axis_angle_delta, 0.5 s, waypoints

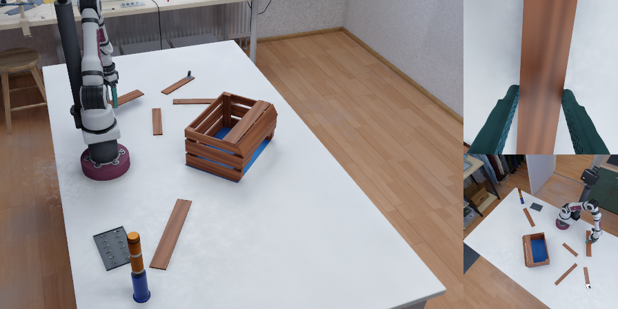R 82 349 49, -1 0 -100, -41 91 1, 48. Camera -82 -1475 1144, 28 74 -61, 94 -35 2

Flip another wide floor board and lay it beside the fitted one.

position: 12.5 -13.1 8.5; rotation: 0.00 0.00 1.00 23.5; gripper: 3.9
